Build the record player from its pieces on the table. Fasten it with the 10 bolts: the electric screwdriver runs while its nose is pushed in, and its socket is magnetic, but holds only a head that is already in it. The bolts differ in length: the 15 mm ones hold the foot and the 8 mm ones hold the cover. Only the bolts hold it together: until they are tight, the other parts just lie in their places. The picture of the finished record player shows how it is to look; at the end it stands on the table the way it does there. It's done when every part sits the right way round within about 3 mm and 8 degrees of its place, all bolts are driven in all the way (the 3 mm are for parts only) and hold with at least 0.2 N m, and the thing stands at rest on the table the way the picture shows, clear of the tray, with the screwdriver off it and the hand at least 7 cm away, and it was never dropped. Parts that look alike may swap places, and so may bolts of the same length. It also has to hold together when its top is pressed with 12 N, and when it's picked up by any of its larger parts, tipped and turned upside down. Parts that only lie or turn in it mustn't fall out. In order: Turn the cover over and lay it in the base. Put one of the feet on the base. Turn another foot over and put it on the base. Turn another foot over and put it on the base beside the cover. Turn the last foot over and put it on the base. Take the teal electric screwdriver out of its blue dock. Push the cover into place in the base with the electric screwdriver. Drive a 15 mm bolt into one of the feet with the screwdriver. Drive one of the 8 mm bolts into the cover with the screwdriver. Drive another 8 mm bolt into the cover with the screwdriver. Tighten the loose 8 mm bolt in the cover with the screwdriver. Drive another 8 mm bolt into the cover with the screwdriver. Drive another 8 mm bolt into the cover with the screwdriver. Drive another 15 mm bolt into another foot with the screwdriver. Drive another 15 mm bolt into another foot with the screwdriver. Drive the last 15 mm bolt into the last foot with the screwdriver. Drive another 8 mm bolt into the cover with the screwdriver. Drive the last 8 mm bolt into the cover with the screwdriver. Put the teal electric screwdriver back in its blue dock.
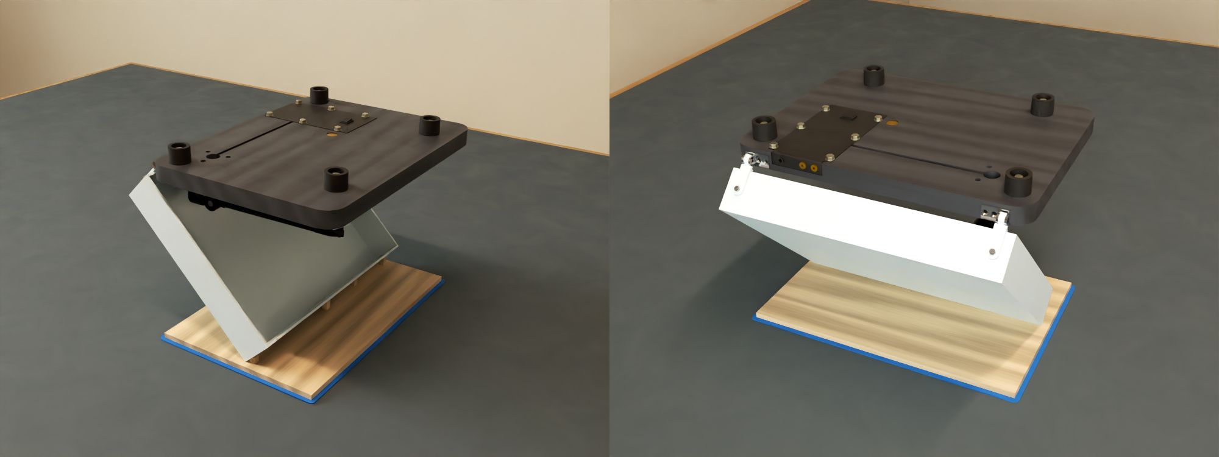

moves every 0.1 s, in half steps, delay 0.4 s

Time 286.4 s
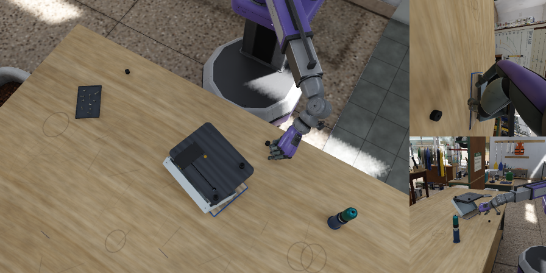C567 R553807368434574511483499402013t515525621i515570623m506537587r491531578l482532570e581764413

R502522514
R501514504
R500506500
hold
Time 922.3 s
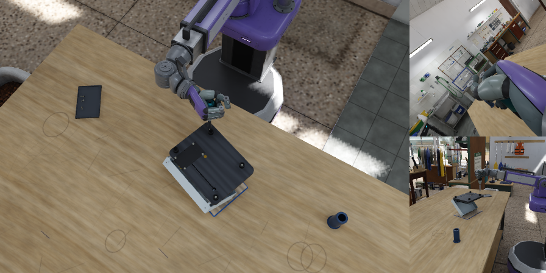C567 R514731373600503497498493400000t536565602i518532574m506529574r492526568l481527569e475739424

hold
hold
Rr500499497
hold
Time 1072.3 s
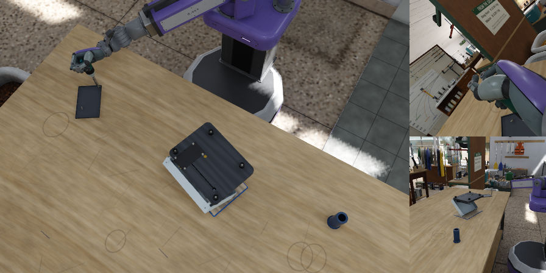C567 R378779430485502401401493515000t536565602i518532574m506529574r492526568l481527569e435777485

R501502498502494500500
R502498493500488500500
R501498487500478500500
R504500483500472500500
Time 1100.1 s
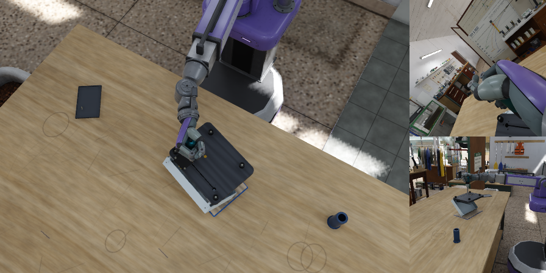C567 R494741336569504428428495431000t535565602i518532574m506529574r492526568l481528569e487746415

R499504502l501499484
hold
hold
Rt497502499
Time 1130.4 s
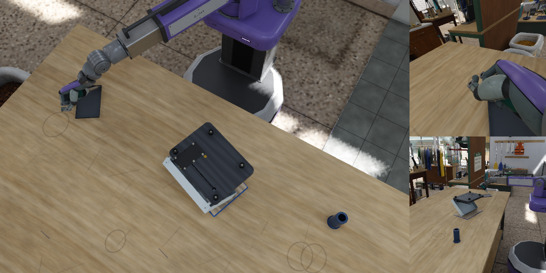C567 R366803405487571431403507524000t535564602i518532574m506529574r492526568l481527569e421765451

R466532511531530500500r500499497
R466530513532530502500
R467530515532530502500
R468528519529530501500
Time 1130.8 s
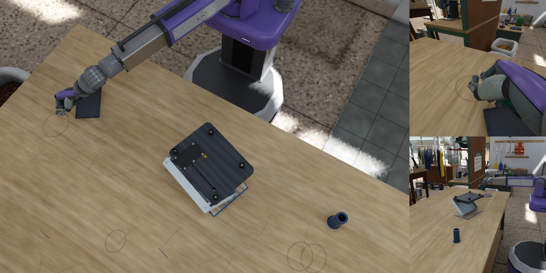C567 R358810406475583450410499544000t535564602i518532574m506529574r492526568l481527569e418767438

R474526519525526500500
R482518517520520499500
R489512513514512498500r499500496
hold
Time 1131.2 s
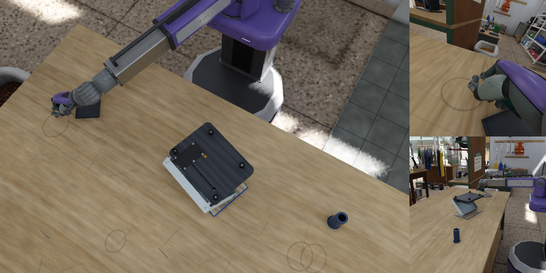C567 R351817409466590473421488560000t535564602i518532574m506529574r492526568l481527569e412772426

hold
R500496502
Rr500501497
hold
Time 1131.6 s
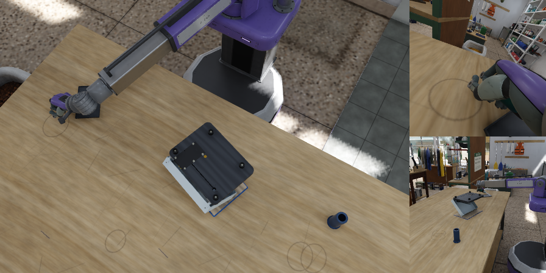C567 R347821412464592487428481567000t535564602i518532574m506529574r492526568l481527569e407777419

hold
hold
hold
hold
hold
hold
hold
hold
hold
Rr500500496
hold
hold
Rl502500484
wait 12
Rl501500484
hold
hold
hold
Rr499499497
hold
hold
Rl502500483
hold
Rr500500496
hold
hold
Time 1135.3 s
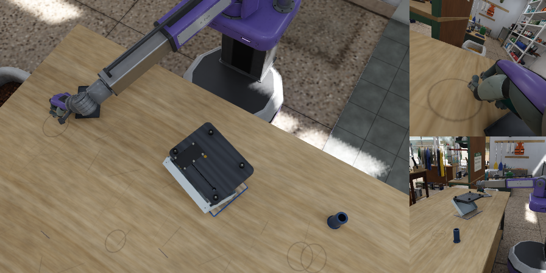C567 R347821412463592488428480567000t535564602i518532574m506529574r491526568l481527569e406777419

hold
Rr500501497
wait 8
Rr500500496
hold
hold
hold
R500494502
R500492502500500500500
R502486501498496499500
R504478501494492500500
R507466504487488499500
R510460506483484498500
R512454507479478499500
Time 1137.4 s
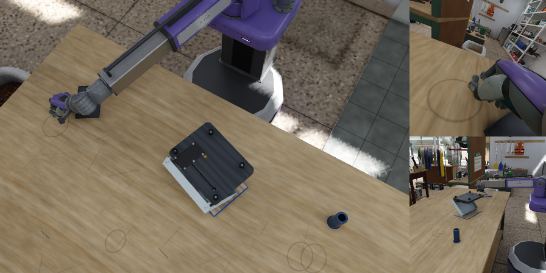C567 R347820412463592487428480567000t535564602i518532574m506529574r492526568l481527569e406777419

R515452509475476500500
R519446510471474501500
R521448509469474502500
R519448512469474502500
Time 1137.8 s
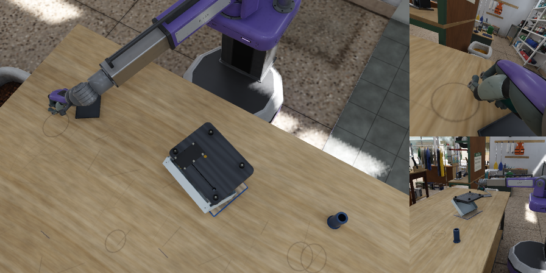C567 R348814412465590475422486561000t535564602i518532574m506529574r492526568l481527569e408772425

R519450512468476502500
R519450512468476504500r499500497
R521452509468476504500
R521450509467478507500
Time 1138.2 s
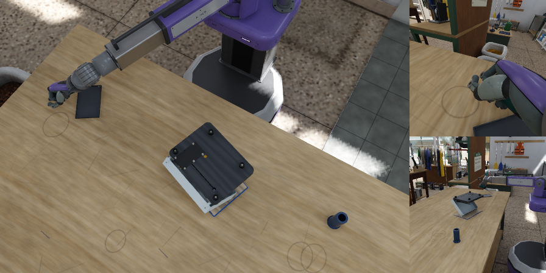C567 R352805413470583452413496548000t535564602i518532574m506529574r492526568l481527569e413765438

R521450509467480507500
R522448507467480508500
R522446507465480509500
R524444504466482511500
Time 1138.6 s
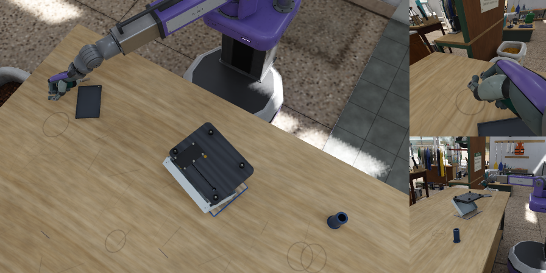C567 R356795413477569431406502534000t535564602i518532574m506529574r491526568l481527569e416761452

R526442504464484511500
R531442500466484511500r500500496
R533440500464484511500
R532440498466486511500
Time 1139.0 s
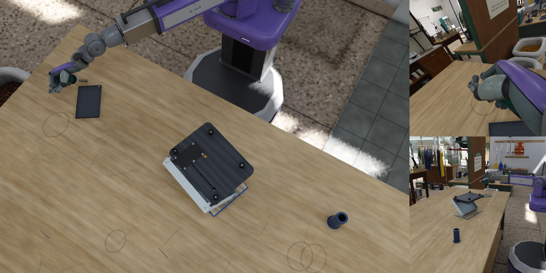C567 R360784414484549414402503520000t535564602i518532574m506529574r491526568l481527569e418761463

R528442497465486509500
R524448498471488507500
R518456499475492506500r500500497
R515470500483494504500
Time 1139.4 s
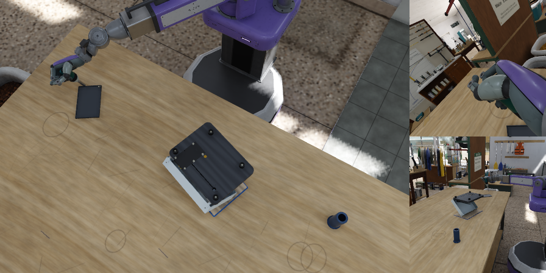C567 R366772413490526404401498510000t535564602i518532574m506529574r491526568l481527569e422761470

R511480501488496501500
hold
R502494501
hold
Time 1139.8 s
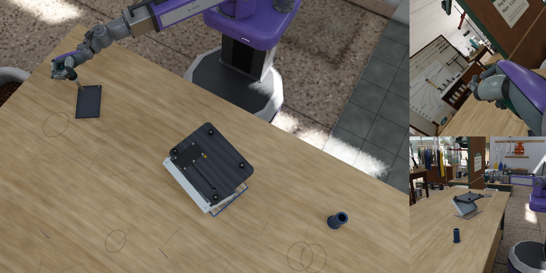C567 R371762412495507400400494504000t535564602i518532574m506529574r491526568l481527569e424762472

Rr501500496
hold
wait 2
Rr500500497
hold
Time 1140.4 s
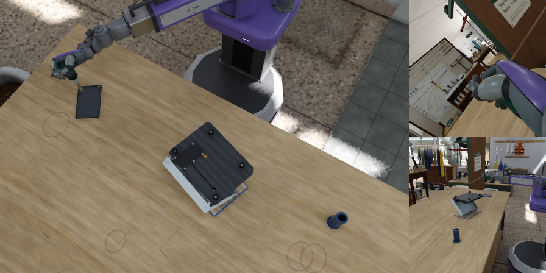C567 R372760412497503400400494503000t535564602i518532574m506529574r492526568l481527569e424762472

Rr499500497
hold
hold
hold
hold
hold
hold
hold
hold
hold
hold
hold
hold
Rr500500497
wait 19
R504504507
R508512515
R515526527500502502500
R520536538500504502500
R523544548502506500500
R521546548
R520548546502504500500
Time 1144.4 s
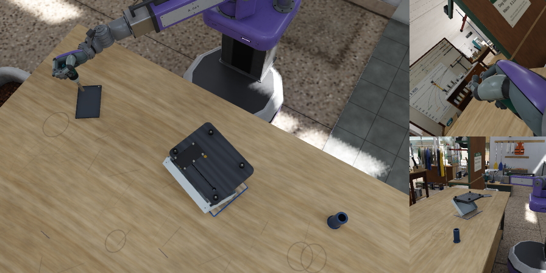C567 R372762413497503400400494503000t535564602i518532574m506529574r492526568l481527569e425763473

R520544544502504500500r501500497
R517534535502504500500
R512522524
R505510511r500500497
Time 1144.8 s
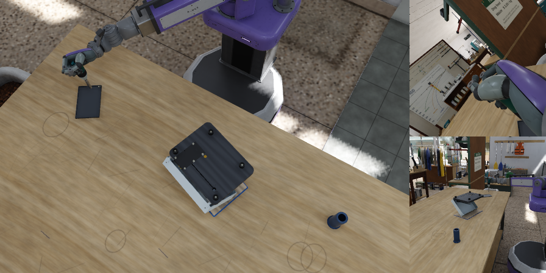C567 R376770422493503400400494507000t535564602i518532574m506529574r492526568l481527569e430770480

hold
hold
hold
Rr499500497
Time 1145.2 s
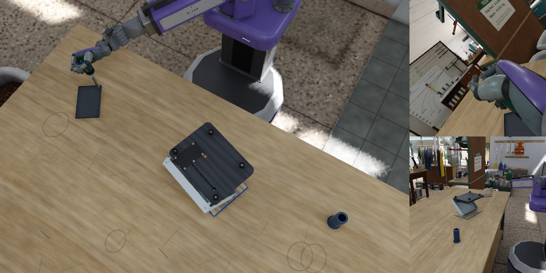C567 R379778429491503400401494509000t535564602i518532574m506529574r492526568l481527569e434776485

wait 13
Rr500501496
hold
hold
hold
hold
hold
R502500501
R502504500500500502500r500500497
R500506500
R500508500
R500508500
